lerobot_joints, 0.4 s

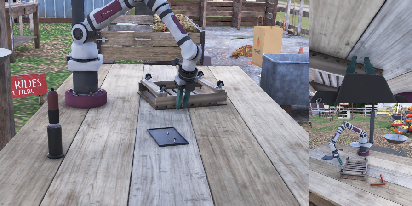R joints 26 52 89 4 65 3, 389 -109 29, -8 39 -92, -89 -44 -11, 20. Camera 271 -1607 475, 1 96 -28, 100 0 2
{"j1.pos": 26.3, "j2.pos": 52.1, "j3.pos": 89.0, "j4.pos": 3.7, "j5.pos": 65.2, "j6.pos": 3.1, "grip.pos": 25}

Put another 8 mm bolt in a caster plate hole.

{"j1.pos": 36.4, "j2.pos": 58.4, "j3.pos": 86.8, "j4.pos": 18.8, "j5.pos": 77.4, "j6.pos": 2.8, "grip.pos": 18}
